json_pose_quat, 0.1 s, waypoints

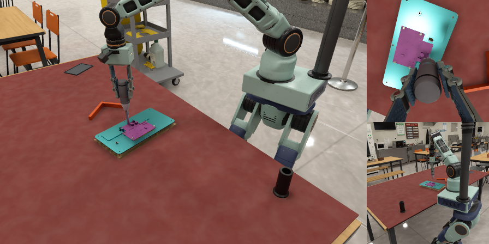R 485 -390 176, -1 1 -100, 53 -85 -1, 36. Base. Camera 1048 390 671, -63 -54 -56, -65 76 -1
{"arm": {"position": [0.485, -0.390, 0.176], "rotation": [0.004, -0.961, -0.276, 0.002], "gripper": 0.036}, "base": [0.000, 0.000, 0.000]}

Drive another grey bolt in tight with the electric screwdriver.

{"arm": {"position": [0.485, -0.390, 0.170], "rotation": [0.004, -0.961, -0.276, 0.000], "gripper": 0.020}}
